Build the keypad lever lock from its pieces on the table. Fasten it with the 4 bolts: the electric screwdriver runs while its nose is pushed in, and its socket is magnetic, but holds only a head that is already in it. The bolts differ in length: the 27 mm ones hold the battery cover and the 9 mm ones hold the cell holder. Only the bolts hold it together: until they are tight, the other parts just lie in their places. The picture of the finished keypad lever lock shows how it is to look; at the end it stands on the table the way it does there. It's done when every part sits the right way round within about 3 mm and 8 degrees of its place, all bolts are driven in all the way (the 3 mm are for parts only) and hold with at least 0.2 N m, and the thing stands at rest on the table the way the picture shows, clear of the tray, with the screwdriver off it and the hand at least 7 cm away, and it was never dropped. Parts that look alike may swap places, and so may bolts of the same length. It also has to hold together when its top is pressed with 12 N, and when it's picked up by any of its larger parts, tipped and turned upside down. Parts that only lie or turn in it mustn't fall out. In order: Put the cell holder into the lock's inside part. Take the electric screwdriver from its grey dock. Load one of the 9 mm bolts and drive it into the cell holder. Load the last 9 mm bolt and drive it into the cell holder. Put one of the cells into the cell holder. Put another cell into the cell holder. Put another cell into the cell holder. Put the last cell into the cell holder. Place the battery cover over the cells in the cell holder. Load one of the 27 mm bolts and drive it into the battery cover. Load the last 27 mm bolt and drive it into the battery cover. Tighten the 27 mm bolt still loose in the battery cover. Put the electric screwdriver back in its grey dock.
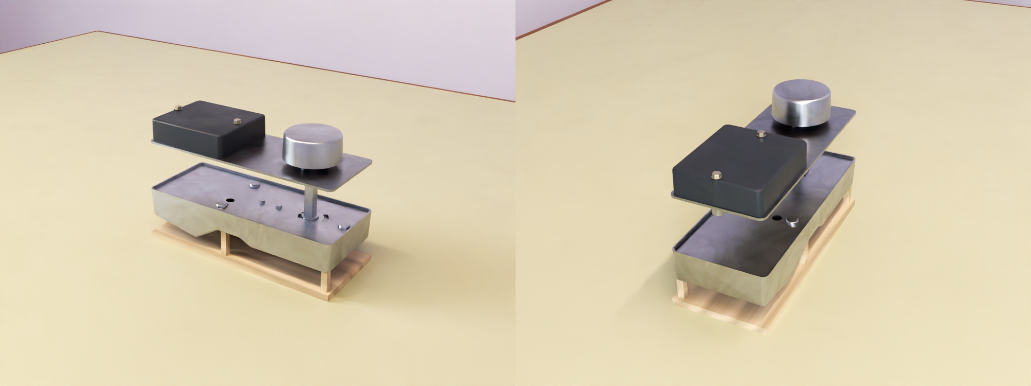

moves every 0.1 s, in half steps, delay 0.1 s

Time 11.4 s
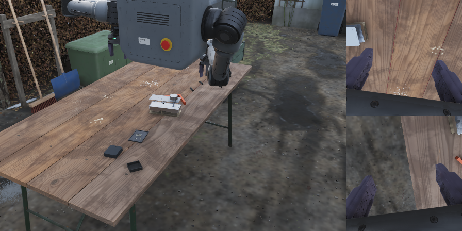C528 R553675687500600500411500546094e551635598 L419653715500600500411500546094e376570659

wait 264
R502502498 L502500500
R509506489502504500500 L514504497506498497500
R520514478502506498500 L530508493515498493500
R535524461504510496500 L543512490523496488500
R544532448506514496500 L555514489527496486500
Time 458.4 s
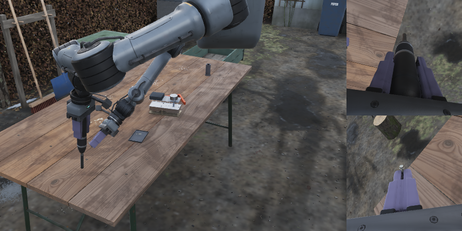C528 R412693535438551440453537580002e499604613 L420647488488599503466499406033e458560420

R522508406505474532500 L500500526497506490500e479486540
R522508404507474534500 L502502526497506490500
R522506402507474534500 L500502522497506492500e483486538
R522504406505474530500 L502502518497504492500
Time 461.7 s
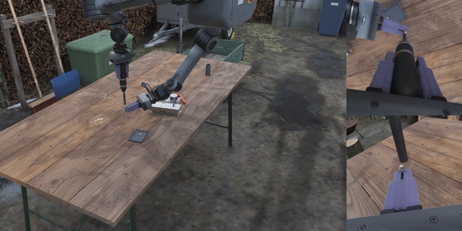C528 R440696632411529465464500593002e541609654 L439650634500600501415501448033e428553560

B505438420
B505439422
B504442425
B504445429
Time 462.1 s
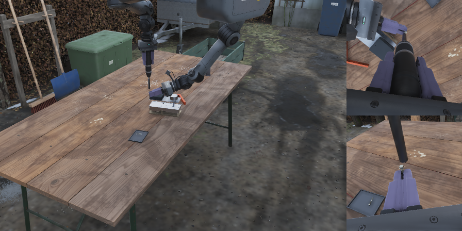C528 R470696680405529488487500599002e574609677 L469650682500600501405500470033e441553613

B504448434
B504452439
B504457445
B504463451
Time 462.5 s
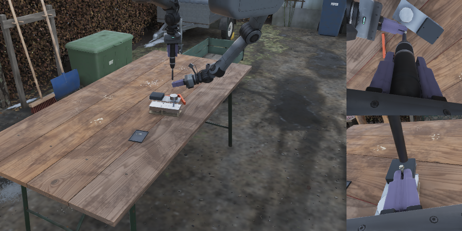C528 R502696713404529507507500600002e604609689 L503650714501600501401501490033e461553654

B504468458
B503474466
B502480474
B502486482
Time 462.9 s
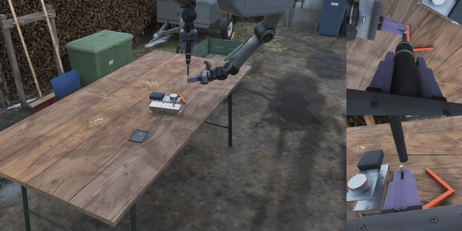C528 R525696729406529518519500598002e625610694 L525650731501600501400501502033e478553678

B501493491
hold
hold
hold
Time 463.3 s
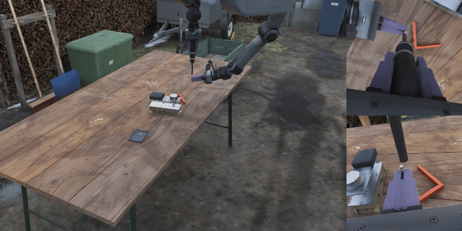C528 R529696732406528520521500598002e631610694 L530650733500600501400500504033e484553684

hold
hold
hold
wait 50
L498502498
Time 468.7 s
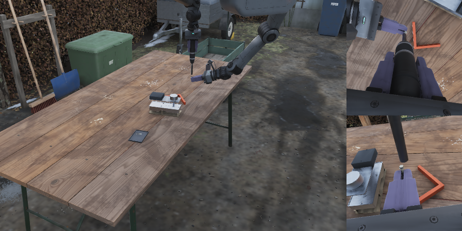C528 R529696732406529521521500598002e630610694 L530650733501600501400501504033e483553683

L496508494
L496510494
R500498500 L498506496
L500504500
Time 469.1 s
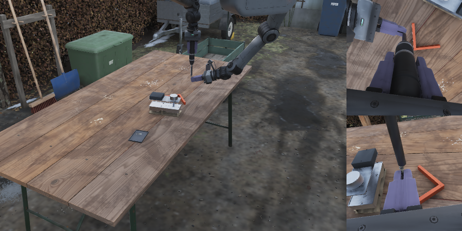C528 R529696732406529520521500598002e630610694 L529652732501600501400501504033e483554683

L500502502
hold
L498500502
L496500500
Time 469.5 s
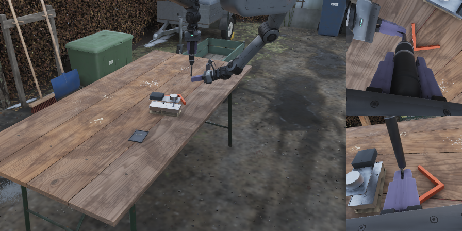C528 R529696732406529521521500598002e631610694 L529653732501600501400501504033e483554683

L498500498
hold
L502500498
L504500498
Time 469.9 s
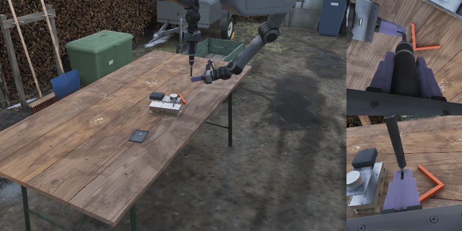C528 R529696732406529520521500598002e631610694 L529653732501600501400500504033e483554683

hold
L502500502
L500498504
L498498504
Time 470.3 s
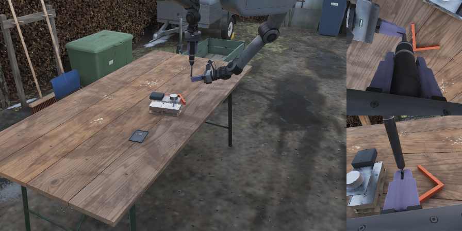C528 R529696732406529521521500598002e631610694 L529653732500600500400500504033e483554683

L498500502
L498500500
hold
L500500500500500500500
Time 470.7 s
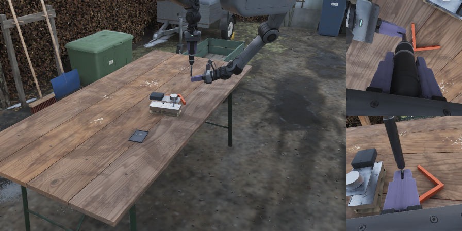C528 R529696732406529521522500598002e631610694 L529653732501600500400501504033e483554683

hold
hold
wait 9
L500498500
L500496500500506500500
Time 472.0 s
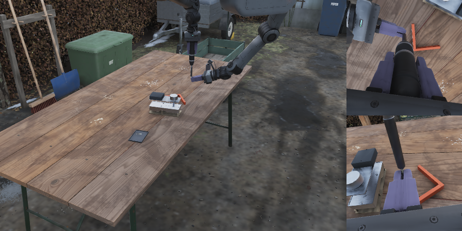C528 R529696732406529521521500598002e631610694 L529653732501600500400501504033e483554683

L500498500500518500500
L502500500500522500500
L500502500500514500500
hold
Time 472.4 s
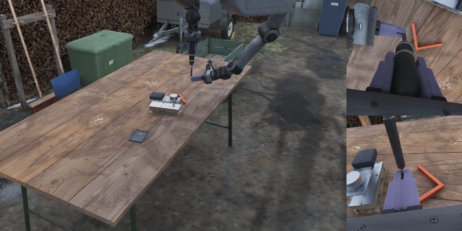C528 R529696732406529520521500598002e631610694 L529653732500600500401500514033e483554683

hold
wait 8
L500498502
L500498502500504500500
L500496502500518500500
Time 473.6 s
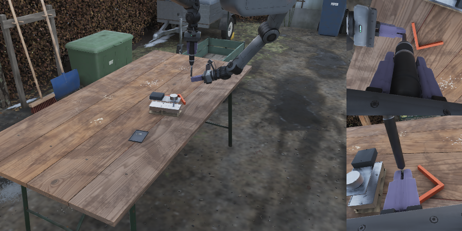C528 R529696732406529520521500598002e631610694 L529653732500600500401500516033e483554683

L500498500500524500500
L500500500
L500502500
hold
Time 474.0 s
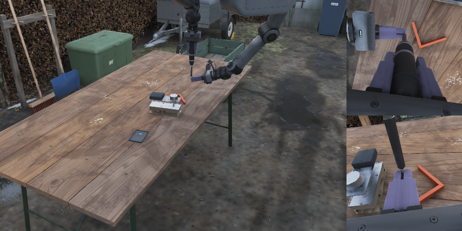C528 R529696732406529521521500598002e631610694 L529653732501600500404501528033e483553683

hold
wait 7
L498498500
L498498500500504500500
L500498500500516500500
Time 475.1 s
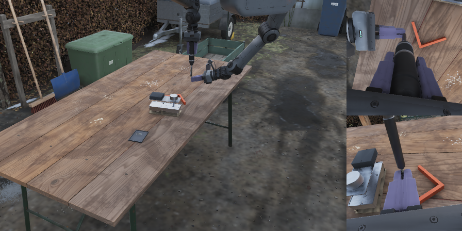C528 R529696732406529520521500598002e631610694 L529653732501600500404501528033e483553683

L502498500500524500500
L502500500500516500500
L500502500
L500502500
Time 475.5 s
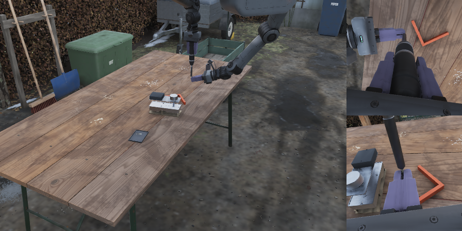C528 R529696732406529521521500598002e631610694 L529653732501600500408501539033e483552684

L500502500500500500500
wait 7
L500498500
L500496500500502500500
L500498500500512500500e500490504
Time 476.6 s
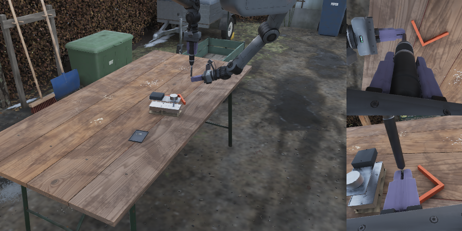C528 R529696732406529520521500598002e631610694 L529653732500600500408500540033e483552684

L500500500500524498500
L500500502500520498500
L502502500
hold
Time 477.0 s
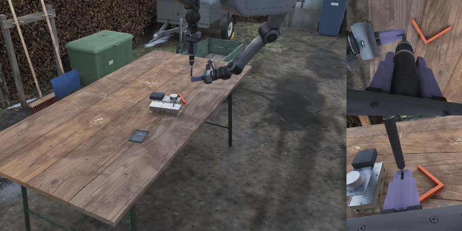C528 R529696732406529521522500598002e631610695 L529653732501600500414501551033e483551684

hold
R498498500
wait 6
L500500502
L500496502
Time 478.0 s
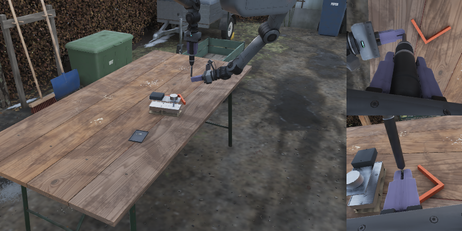C528 R529696732406529521521500598002e631610695 L529653732501600500414500551033e484551684

L500496502500510500500
L500498500500522500500
L500500500500520498500
L500500500
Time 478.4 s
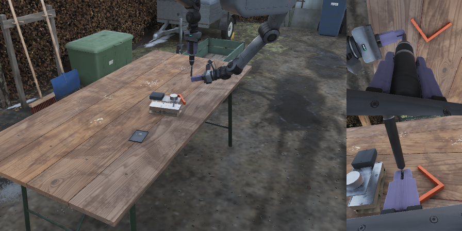C528 R529696732406529520521500598002e631610695 L529653732501600500420500560033e484550685

hold
L502500500
hold
hold
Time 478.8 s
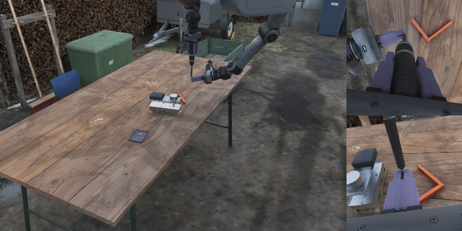C528 R529696732406529520521500598002e631610695 L529653732500600500420500560033e484550685

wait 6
L500496500
L500496500500508500500
L500496502500520500500
L502498502500522498500
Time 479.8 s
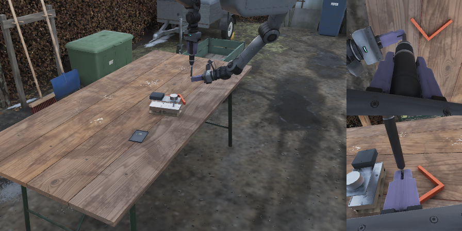C528 R529696732406528520521500598002e631610695 L529653732500600500423500564033e484550685

L500502500
hold
L502502500
hold
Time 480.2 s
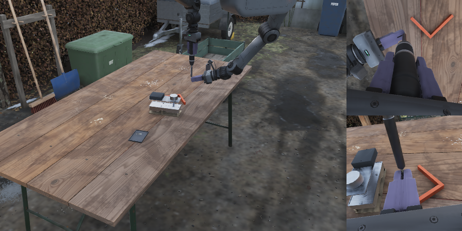C528 R529696732406529521521500598002e631610694 L529653732501600500428501569033e484549685

hold
L500500500
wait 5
L500496500
L502496500500506500500
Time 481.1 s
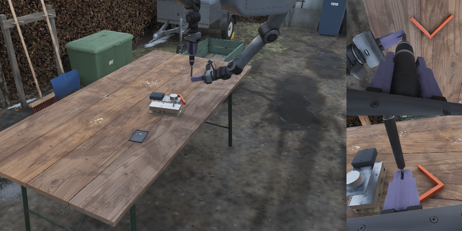C528 R529696732406529521521500598002e631610695 L529653732500600500428500569033e484549685

L502498500500518498500
L502500500500524498500
L500500500
L500502500500504498500
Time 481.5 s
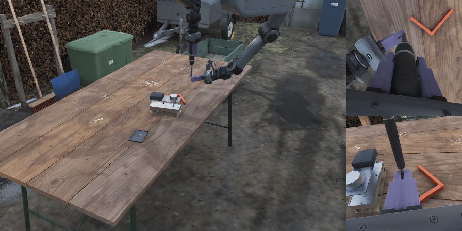C528 R529696732406529521521500598002e631610695 L529653732500600500437500578033e484549685

hold
hold
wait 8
L500498500
L500496500500504500500e502492502
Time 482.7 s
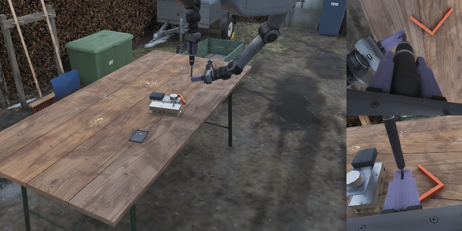C528 R529696732406529520521500598002e631610695 L529653732500600500437500578033e484549685

Re494498497 L502496500500516498500
L500500500500524498500
L502502500500516498500
L500502502
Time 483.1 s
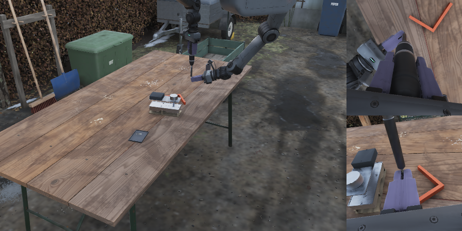C528 R529696732406528520521500598002e630609694 L529653732501600500447500585033e484547685

L500500502
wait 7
R500500500500500500515
R500500500500500500506
hold
L500494500
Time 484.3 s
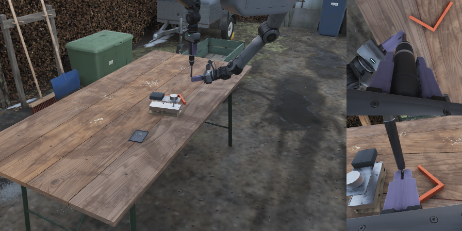C528 R529696732406529521521500598002e631609694 L529653732501600500447500585033e484548686

L500488500
L498482500
L498480500
L498486500
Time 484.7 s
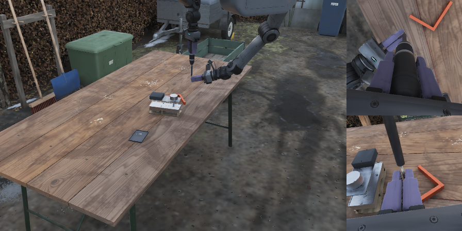C528 R529696732406529521521500598006e631609694 L529651732501600500447500585033e484547685

hold
hold
hold
hold
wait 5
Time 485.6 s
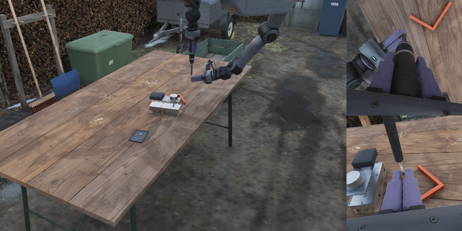C528 R529696732406529521521500598006e631609694 L529650732501600500447500585033e483546685

hold
hold
hold
hold
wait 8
